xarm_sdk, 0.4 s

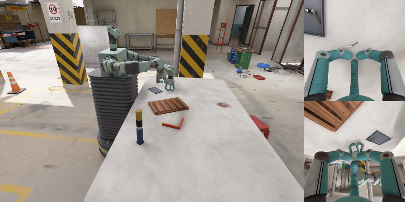R 503 -92 195, 17 54 -82, -69 66 29, 14, tips 0 -15 132, 13 7 132, -13 7 133. L 556 132 11, 1 14 -99, 9 99 14, 12, tips 0 14 132, 12 -7 133, -12 -7 132. Base. Camera 585 -1430 702, -13 88 -47, 99 14 0
right.set_servo_cartesian([502.6, -92.3, 195.2, 160.6, 29.5, -143.3])
right.set_gripper_position(81)
right.move_thumb(0.0, -14.5, 132.2)
right.move_index(12.9, 7.3, 132.3)
right.move_middle(-13.1, 7.2, 132.6)
left.set_servo_cartesian([556.1, 132.1, 11.1, 172.2, -0.1, 174.6])
left.set_gripper_position(71)
left.move_thumb(0.0, 13.9, 132.5)
left.move_index(12.1, -6.9, 132.6)
left.move_middle(-12.2, -6.7, 132.3)
base.move(0.0, 0.0, 0.0)

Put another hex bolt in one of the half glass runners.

right.set_servo_cartesian([502.7, -92.6, 195.1, 160.6, 29.5, -143.4])
right.move_thumb(0.0, -14.7, 131.8)
right.move_index(12.5, 7.4, 131.9)
right.move_middle(-13.4, 7.3, 132.8)
left.set_servo_cartesian([542.3, 149.3, 11.0, 172.1, -0.2, 176.2])
left.set_gripper_position(72)
left.move_thumb(0.0, 14.1, 132.6)
left.move_index(12.2, -7.0, 132.6)
left.move_middle(-11.6, -6.7, 132.2)
base.move(0.0, -0.1, 0.0)
